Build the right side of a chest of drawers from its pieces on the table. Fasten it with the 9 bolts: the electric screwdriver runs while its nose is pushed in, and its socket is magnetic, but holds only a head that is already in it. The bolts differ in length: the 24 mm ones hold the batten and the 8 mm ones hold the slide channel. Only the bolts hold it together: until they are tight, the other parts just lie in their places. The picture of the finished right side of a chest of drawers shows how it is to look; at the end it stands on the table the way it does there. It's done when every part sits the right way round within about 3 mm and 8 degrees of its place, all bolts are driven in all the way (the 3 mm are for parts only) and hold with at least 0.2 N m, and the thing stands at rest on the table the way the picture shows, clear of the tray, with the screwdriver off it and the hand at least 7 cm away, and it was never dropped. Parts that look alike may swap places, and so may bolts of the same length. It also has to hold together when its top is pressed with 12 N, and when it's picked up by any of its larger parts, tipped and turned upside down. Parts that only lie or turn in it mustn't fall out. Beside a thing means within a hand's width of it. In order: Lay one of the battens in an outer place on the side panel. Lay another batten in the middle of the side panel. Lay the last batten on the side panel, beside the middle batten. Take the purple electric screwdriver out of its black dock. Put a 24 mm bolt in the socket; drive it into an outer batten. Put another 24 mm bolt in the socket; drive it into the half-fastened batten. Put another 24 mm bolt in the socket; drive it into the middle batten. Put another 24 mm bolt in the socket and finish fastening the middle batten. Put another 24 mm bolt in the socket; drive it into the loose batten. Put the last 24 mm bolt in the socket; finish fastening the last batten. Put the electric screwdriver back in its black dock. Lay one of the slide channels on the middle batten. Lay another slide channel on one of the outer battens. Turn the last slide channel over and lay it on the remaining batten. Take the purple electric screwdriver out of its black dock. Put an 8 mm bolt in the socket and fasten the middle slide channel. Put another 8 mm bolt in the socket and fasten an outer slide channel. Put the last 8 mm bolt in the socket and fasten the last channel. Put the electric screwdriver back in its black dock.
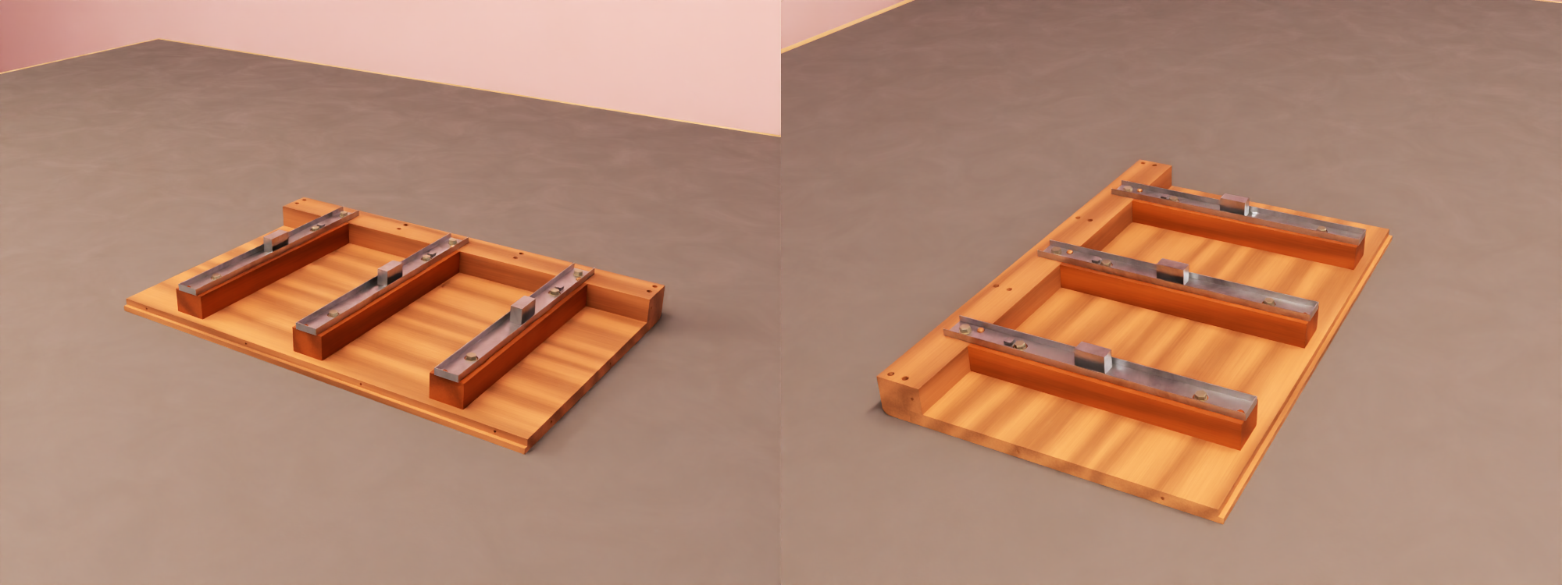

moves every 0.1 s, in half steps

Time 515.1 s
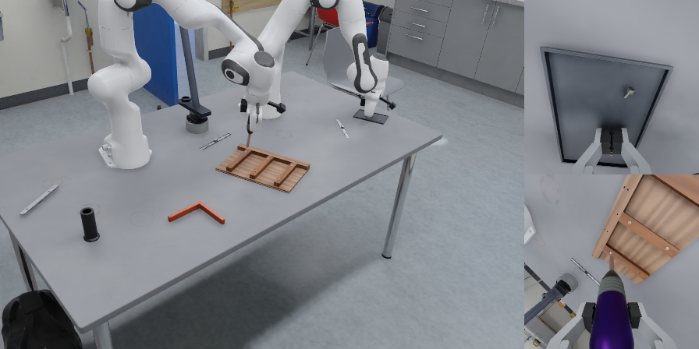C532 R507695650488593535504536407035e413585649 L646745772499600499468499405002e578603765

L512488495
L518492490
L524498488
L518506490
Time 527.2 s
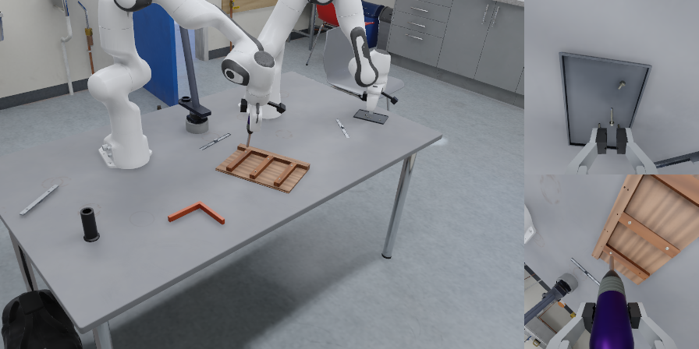C532 R507695650488593535504536407035e413585649 L647738770499600498468498405010e574599766

L500506500
L500512500
L500518500
L500522500
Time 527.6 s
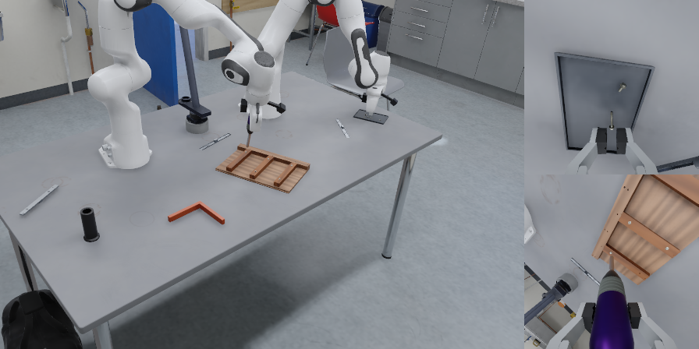C532 R507695650488593535504536407035e413585649 L647740770499600498468498405010e575601766

L500522500
L500518500
L500514500
L500512500
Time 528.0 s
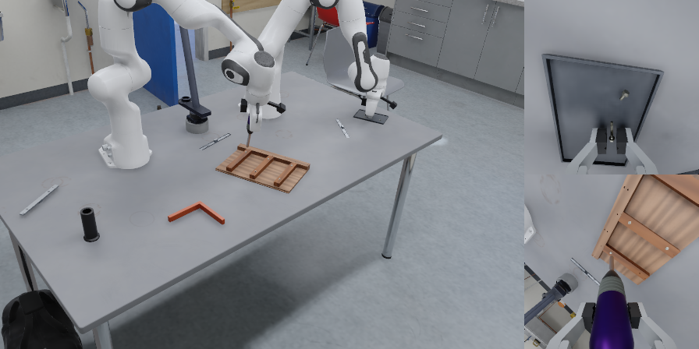C532 R507695650488593535504536407035e413585649 L647744770499600498468498405010e578603766

L500508500500498500497
L500504500
hold
L500500500500502500497
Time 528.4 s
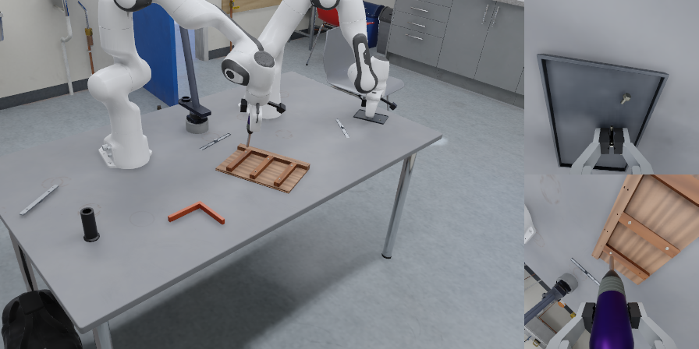C532 R507695650488593535504536407035e413585649 L647745770499600498469498405005e579604766

hold
hold
hold
hold
L500500500500500500504
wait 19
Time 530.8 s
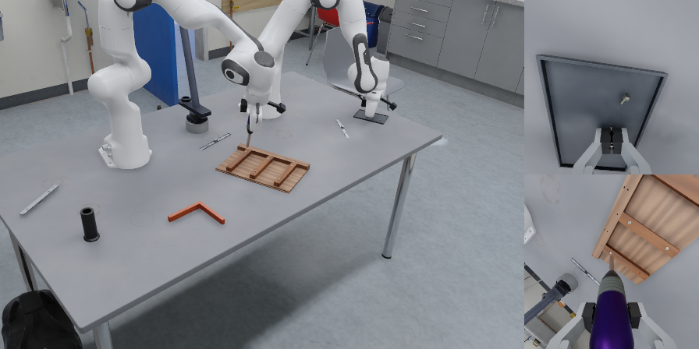C532 R507695650488593535504536407035e413585649 L647745770499600498468498405002e579604766

hold
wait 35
R500496500 L500500500500500500490
R500490500 L500494500
R502480499 L499484498500498500500
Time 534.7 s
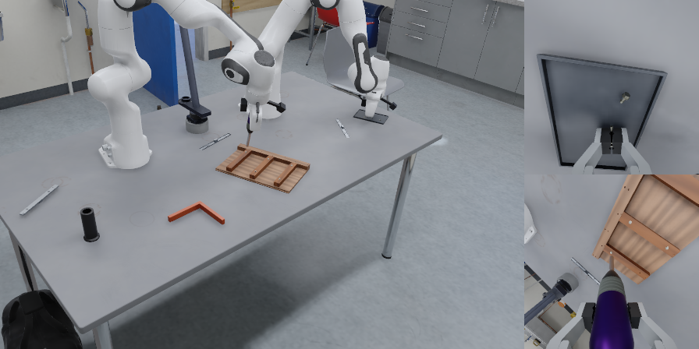C532 R507695650488593535504536407035e413585650 L647745770499600498468498405002e579604766

R506470498497504500500 L495470494
R514460498494508502500 L487460488496494501500
R524450498490512504500 L475450474491490505500
R536444496486518502500 L462444459488484508500
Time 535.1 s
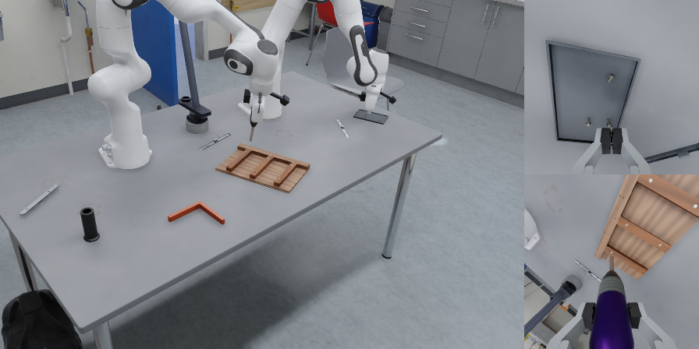C532 R510685650489595531497531405035e411584651 L643736767498600494474494404002e572598767

R544444493483524502500 L450444442484480509500
R552446492480528501500 L441448435479478513500
R553448491480528501500 L435448424476476515500
R553450491480528501500 L432448418476476515500
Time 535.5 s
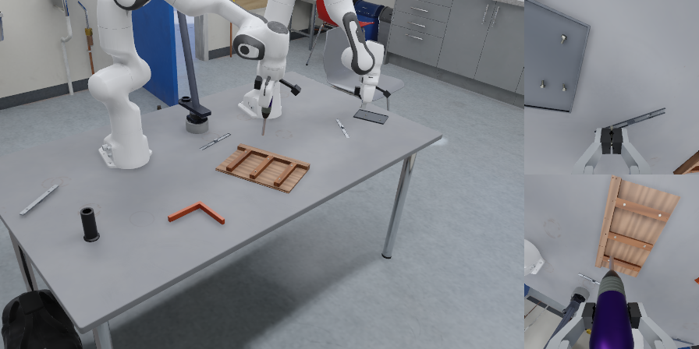C532 R520676648493598520479518404035e412584651 L632726755493598481489480403002e559590768

R554448493480530499500 L431454417477478517500
R556448491480530499500 L432462416479482521500
R553454491482528497500 L431472411480484523500
R547464491483526496500 L432480408481486524500
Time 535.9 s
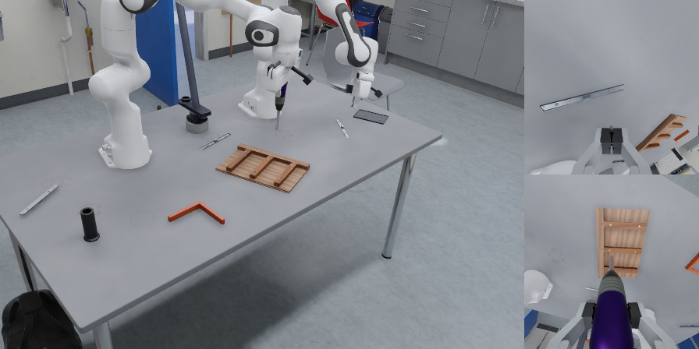C532 R531666647496600508459505409035e417586650 L618718737485592465507466406002e547585768

R537476494488520495500 L429490405481488527500
R527486495492514497500 L429496403484488530500
R516498497496508498500 L428498401485490532500
R508504501 L429498405485490532500
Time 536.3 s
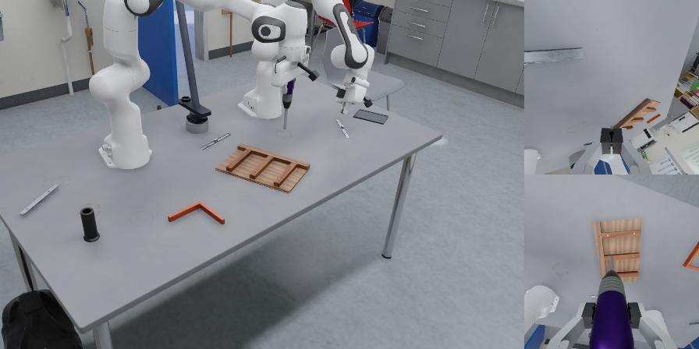C532 R537663646499600501448500414035e420587649 L601716715469582452525458413002e545585765

R501504502499500498500 L431496414486490533500
L429496421488492532500
L425496422489492533500
L419496419489492536500
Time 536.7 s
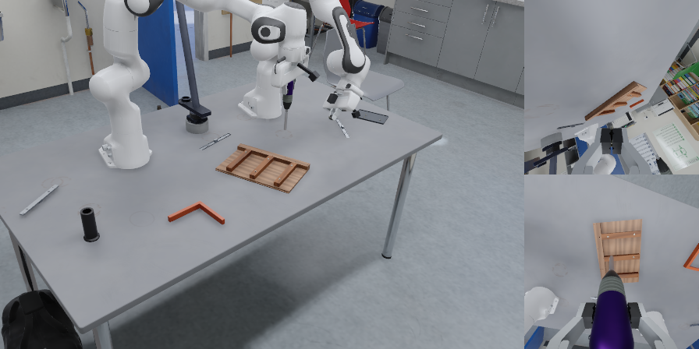C532 R537663646499600500448500414035e420587649 L588716700457571444539459418002e546586761

L417496416491494539500
L414496416491494539500
L413496417493494541500
L415496420493494541500
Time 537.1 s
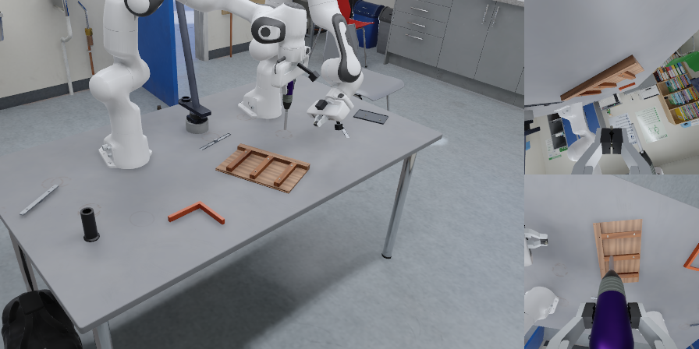C532 R537663646499600500448500414035e420587649 L568715681441551438555469422002e549588755

L418496420494494542500
L419496419493494543500e541528465
L421494415494494545500
L424492415494494545500
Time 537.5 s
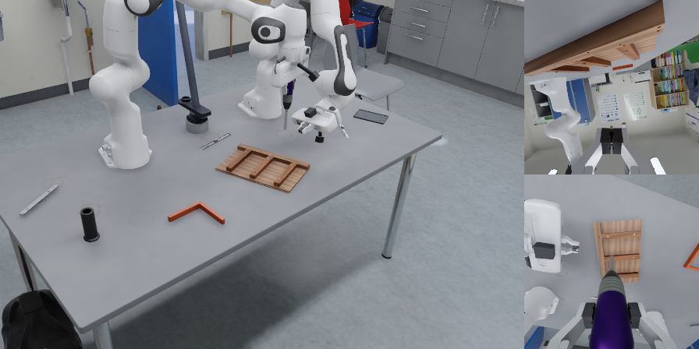C532 R537663646499600500448500414035e420587649 L552714664431529434565485426002e556593748

L426494421496496541500
L434496430496498535500
L446496441497498527500
L458498454497498518500
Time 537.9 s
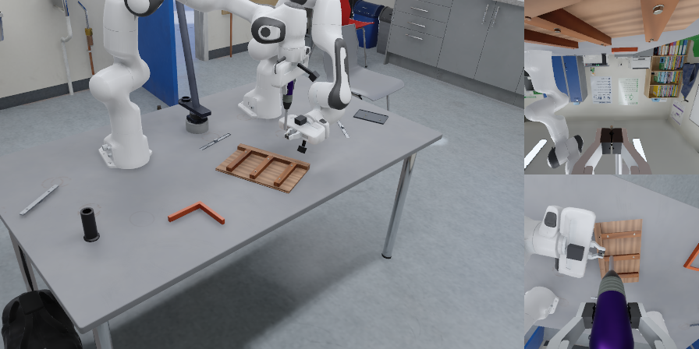C532 R537663646499600500448500414035e420587649 L539713650427511432568499427002e562601739

L472500471498498510500
L484500482
L493500492
hold
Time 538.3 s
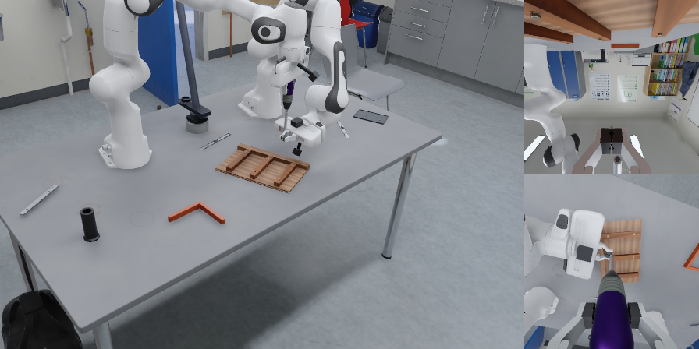C532 R537663646499600500448500414035e420587649 L536713647427509432568500427002e563603737

hold
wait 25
R500502500
R498506501
R497514505
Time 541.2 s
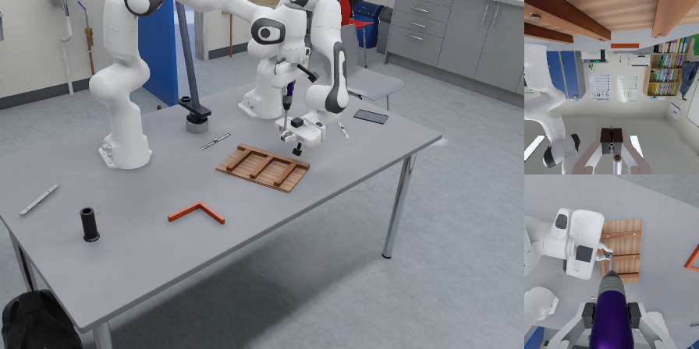C532 R537664646499600500448500414035e420587649 L536713647427509432568500427002e563603737

R495518507
R495520507
R495516504
R497512503
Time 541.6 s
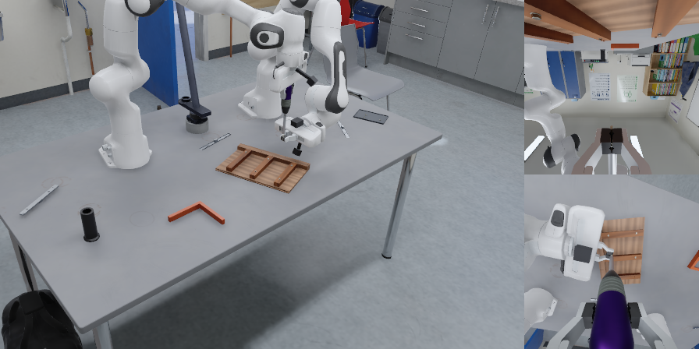C532 R536668647499600500448500414035e420587649 L536713647427509432568500427002e563603737

R498510501
R500508500
R500504500
R500500500500492500500
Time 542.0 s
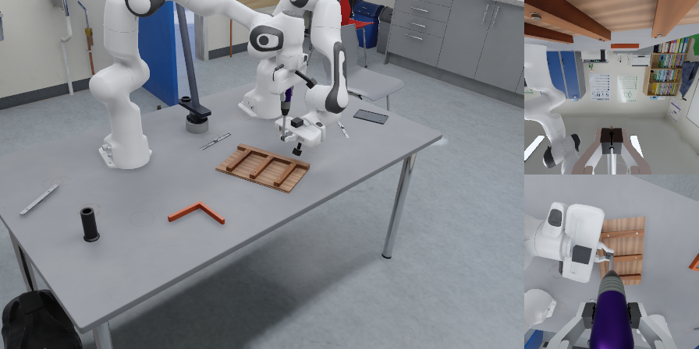C532 R536670647499600500449500414035e421588649 L536713647427509432568500427002e563603737

R500498500500482500500
R502498499500492500500
R500498500500512500500
R500498500500526500500
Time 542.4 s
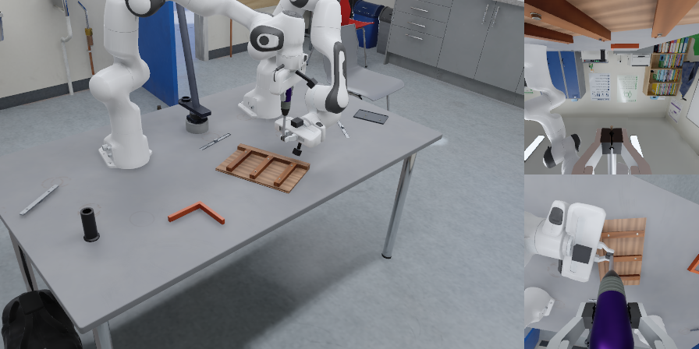C532 R536670647499600501449500414035e421588649 L536713647427509432568500427002e563603737

R500498500500528500500
R500498500500518500500
R500498500500508500500
R500498500
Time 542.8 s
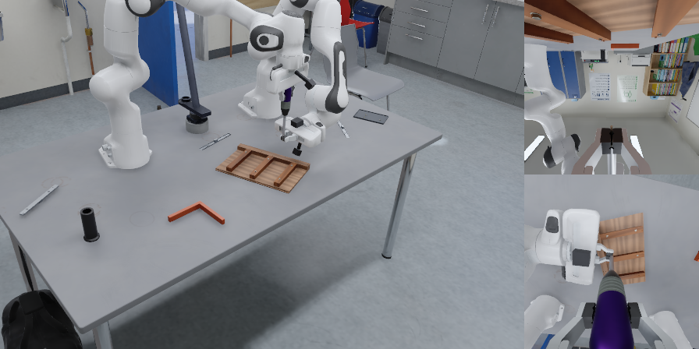C532 R536670647499600501439500421035e421588649 L536713647427509432568500427002e563603737

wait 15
L500500500500500500515
L500500500500500500508
hold
hold
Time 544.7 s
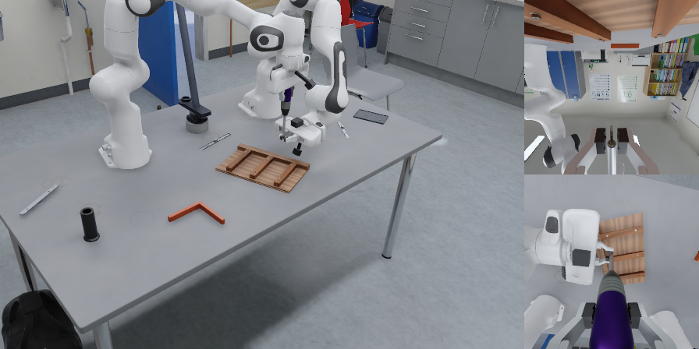C532 R536670647499600501439500421035e421588649 L536713647427509432568500427012e563603737

L501500502
R500496500 L505500506
L513500512
R497494500 L524500522502502499500
